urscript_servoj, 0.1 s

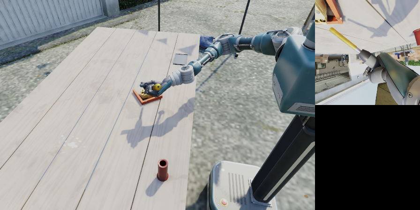R joints 56 46 -78 106 -12 -27 -60, 652 -52 953, 95 13 28, 12 68 -72, 0, tips 10 51 119, 20 37 118, 7 40 72, -10 40 71, -22 38 68. Torso joints 663. Base. Camera 422 677 1538, 15 -71 -69, -98 -20 -1
servoj([0.9749, 0.8092, -1.3620, 1.8568, -0.2088, -0.4782, -1.0403])
rq_move(255)
set_thumb([0.010, 0.051, 0.119])
set_index([0.020, 0.037, 0.118])
set_middle([0.007, 0.040, 0.072])
set_ring([-0.010, 0.040, 0.071])
set_little([-0.022, 0.038, 0.068])
set_torso([0.663])
set_base([0.000, 0.000, 0.0000])

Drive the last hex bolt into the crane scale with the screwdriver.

servoj([1.1460, 0.7895, -1.5581, 1.8430, -0.0236, -0.4739, -1.1886])
rq_move(254)
set_thumb([0.018, 0.072, 0.108])
set_index([0.021, 0.027, 0.110])
set_middle([0.007, 0.040, 0.069])
set_ring([-0.010, 0.040, 0.067])
set_little([-0.021, 0.039, 0.060])
set_base([0.000, 0.000, -0.0001])
